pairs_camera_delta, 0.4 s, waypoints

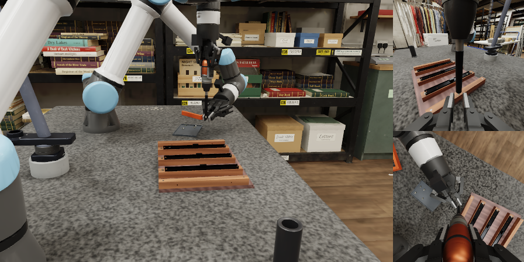R 36 -205 1048, -1 96 29, 53 25 -81, 34. L 47 -56 1116, -47 54 -70, -87 -16 47, 15. Camera 379, 1 -95 -30

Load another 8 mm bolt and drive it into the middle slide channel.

R: position x=+0 y=+1 z=-3 rotation rx=+0.3 ry=+0.6 rz=-0.2 grip=-34 | L: position x=+8 y=-21 z=+35 rotation rx=+8.0 ry=-3.4 rz=+3.3
